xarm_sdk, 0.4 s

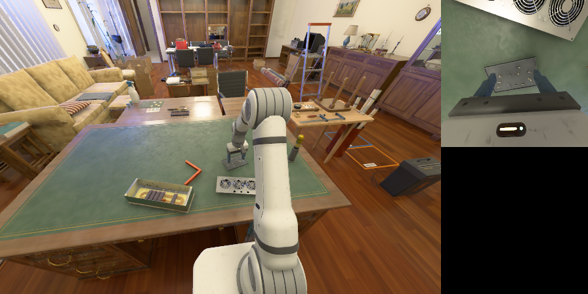R 606 -28 67, 0 1 -100, -18 98 1, 82. Base. Camera 7 140 709, 74 -9 -66, -12 -99 0
arm.set_servo_cartesian([606.5, -28.4, 66.6, 179.6, 0.3, -169.6])
arm.set_gripper_position(633)
base.move(0.0, 0.0, 0.0)

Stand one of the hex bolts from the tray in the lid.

arm.set_servo_cartesian([653.7, -20.0, 68.0, 179.8, 0.4, -162.6])
arm.set_gripper_position(849)
base.move(0.2, 0.0, 0.0)
